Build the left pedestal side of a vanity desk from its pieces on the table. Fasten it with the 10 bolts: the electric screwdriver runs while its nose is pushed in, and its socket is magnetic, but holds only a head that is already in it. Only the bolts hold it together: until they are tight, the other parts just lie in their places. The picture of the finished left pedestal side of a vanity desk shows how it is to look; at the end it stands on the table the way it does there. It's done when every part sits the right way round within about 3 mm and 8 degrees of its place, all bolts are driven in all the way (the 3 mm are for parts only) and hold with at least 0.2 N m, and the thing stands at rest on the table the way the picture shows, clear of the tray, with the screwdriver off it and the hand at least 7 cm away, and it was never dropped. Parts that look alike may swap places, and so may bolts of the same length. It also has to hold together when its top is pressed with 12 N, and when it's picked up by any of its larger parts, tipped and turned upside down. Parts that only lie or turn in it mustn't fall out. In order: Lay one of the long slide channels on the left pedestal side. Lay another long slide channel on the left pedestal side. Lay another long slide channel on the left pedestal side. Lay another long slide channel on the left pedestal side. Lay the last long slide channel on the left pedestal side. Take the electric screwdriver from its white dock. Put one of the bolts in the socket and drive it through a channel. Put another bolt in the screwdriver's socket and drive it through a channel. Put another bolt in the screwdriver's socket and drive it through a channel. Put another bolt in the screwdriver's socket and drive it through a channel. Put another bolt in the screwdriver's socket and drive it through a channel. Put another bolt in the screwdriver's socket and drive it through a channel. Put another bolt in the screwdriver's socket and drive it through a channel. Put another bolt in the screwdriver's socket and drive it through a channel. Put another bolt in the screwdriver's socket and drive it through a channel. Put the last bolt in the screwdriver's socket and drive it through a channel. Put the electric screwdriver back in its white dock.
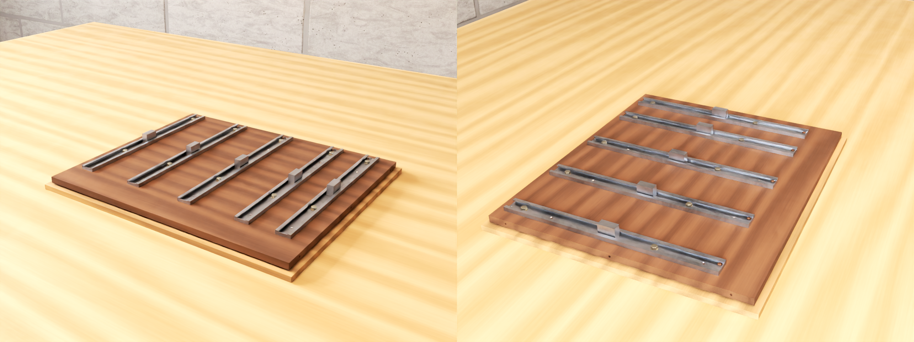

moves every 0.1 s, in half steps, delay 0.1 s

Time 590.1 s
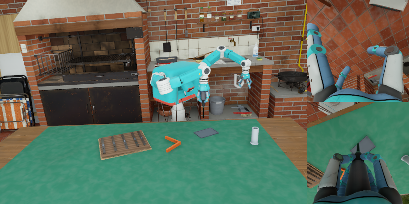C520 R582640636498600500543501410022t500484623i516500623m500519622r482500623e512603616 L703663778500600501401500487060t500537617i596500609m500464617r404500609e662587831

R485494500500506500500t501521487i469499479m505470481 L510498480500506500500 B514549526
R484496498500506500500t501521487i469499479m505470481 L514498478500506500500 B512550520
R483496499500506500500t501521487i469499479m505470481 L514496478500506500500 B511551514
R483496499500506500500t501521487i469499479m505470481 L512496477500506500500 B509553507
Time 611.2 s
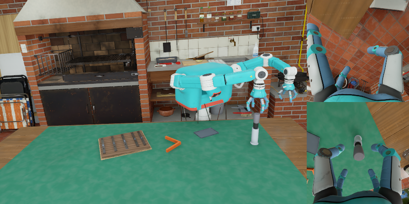C520 R647637574499600500509501400084t500452623i548500623m500549623r451500623e578595594 L747663675501600500402501522060t500537617i596500609m500464617r404500609e734598745

done
